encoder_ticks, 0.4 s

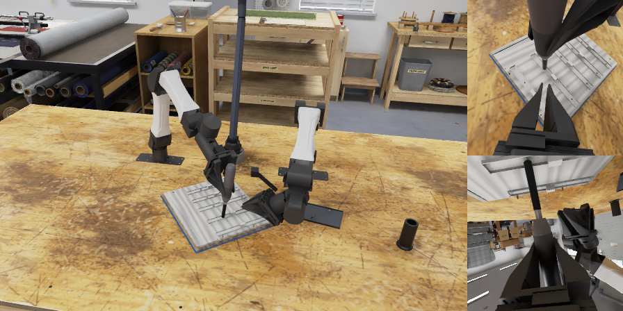R joints 44 13 108 -3 90 0, 433 58 137, 64 61 -46, -69 72 0, 31. L joints 5 34 89 63 42 81, 427 114 87, -14 -74 -66, -98 18 0, 10. Camera 1373 222 798, -86 -14 -49, -17 99 2
2547,2196,3272,2016,3074,2047,31,2100,2435,3062,2770,2523,2968,10

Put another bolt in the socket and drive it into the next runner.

2547,2196,3272,2015,3073,2048,27,2100,2435,3062,2770,2523,2968,10
